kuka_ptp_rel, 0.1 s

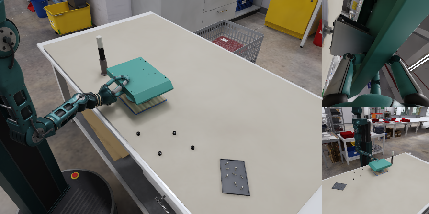R joints -89 -10 93 -68 -31 75, 211 433 133, 48 79 38, -20 -33 92, 0, tips 0 -12 150, 3 2 151, -6 4 152. Torso joints 646. Base. Camera 717 -390 813, -28 69 -67, 93 38 1

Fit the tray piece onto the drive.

PTP_REL {A1 -0.07, A2 -0.01, A3 0.02, A4 -0.06, A5 -0.07, A6 0.06}
GRIP(19.6)
SET_thumb({thumb_x 0.0, thumb_y -1.5, thumb_z 0.1})
SET_index({index_x 1.7, index_y 1.4, index_z 0.6})
SET_middle({middle_x -1.5, middle_y 1.3, middle_z 0.5})
